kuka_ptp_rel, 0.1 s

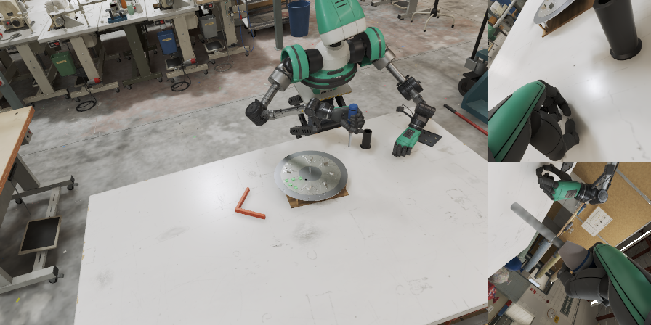R joints 49 53 -26 116 79 -33 -104, 629 -140 243, 98 17 -7, -17 97 -15, 0, tips 36 65 102, 20 36 71, 5 35 71, -9 30 67, -21 29 66. L joints 55 29 -35 89 66 -77 -36, 583 100 -4, 1 0 -100, -39 92 -1, 0, tips 17 -36 106, 18 -58 108, 6 -43 74, -10 -40 66, -22 -39 59. Torso joints 151. Base. Camera 1562 -770 1064, -75 12 -66, 26 96 -13

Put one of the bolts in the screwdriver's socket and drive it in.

L: PTP_REL {A1 0.00, A2 0.00, A3 0.01, A4 -0.09, A5 0.02, A6 0.03, A7 -0.08}
L: SET_thumb({thumb_x 0.8, thumb_y -1.1, thumb_z 0.0})
L: SET_index({index_x 0.0, index_y 1.3, index_z 0.2})
